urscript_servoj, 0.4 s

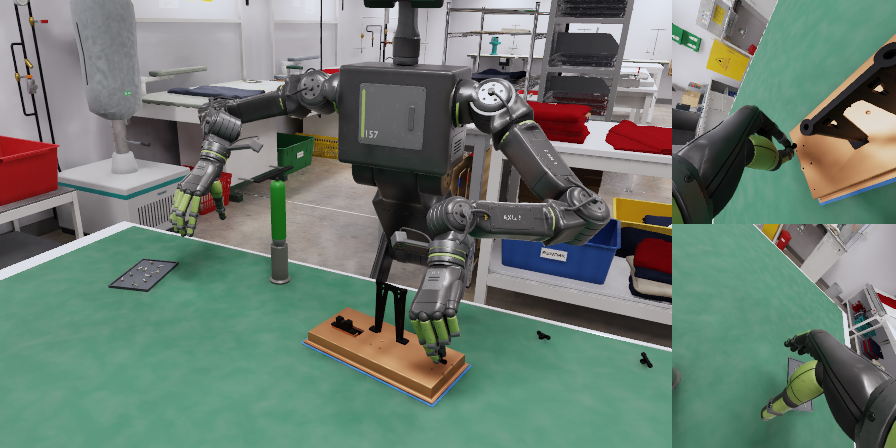R joints 20 74 -26 131 48 -70 50, 411 -309 137, 0 0 -100, 100 0 0, 96, tips 15 -12 123, 21 106 124, 4 106 125, -13 107 122, -28 104 102. L joints 41 45 -48 103 25 -76 29, 540 274 63, 5 30 -95, -99 16 0, 0, tips 15 -39 124, 16 -55 126, 6 -44 67, -10 -41 59, -21 -41 53. Torso joints 392. Base. Camera 1268 457 562, -83 -43 -36, -46 89 1
servoj([0.3463, 1.2994, -0.4505, 2.2870, 0.8362, -1.2258, 0.8705]) # right
rq_move(0) # right
set_thumb([0.015, -0.012, 0.123]) # right
set_index([0.021, 0.106, 0.124]) # right
set_middle([0.004, 0.106, 0.125]) # right
set_ring([-0.013, 0.107, 0.122]) # right
set_little([-0.028, 0.104, 0.102]) # right
servoj([0.7105, 0.7816, -0.8436, 1.7933, 0.4334, -1.3253, 0.5085]) # left
rq_move(255) # left
set_thumb([0.015, -0.039, 0.124]) # left
set_index([0.016, -0.055, 0.126]) # left
set_middle([0.006, -0.044, 0.067]) # left
set_ring([-0.010, -0.041, 0.059]) # left
set_little([-0.021, -0.041, 0.053]) # left
set_torso([0.392])
set_base([0.000, 0.000, 0.0000])

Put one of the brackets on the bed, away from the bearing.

servoj([0.3467, 1.2990, -0.4508, 2.2871, 0.8359, -1.2269, 0.8703]) # right
servoj([0.6866, 0.7677, -0.8566, 1.7718, 0.3943, -1.2940, 0.5211]) # left
set_thumb([0.016, -0.047, 0.122]) # left
set_index([0.017, -0.048, 0.124]) # left
set_middle([0.006, -0.044, 0.066]) # left
set_base([0.000, 0.000, 0.0001])
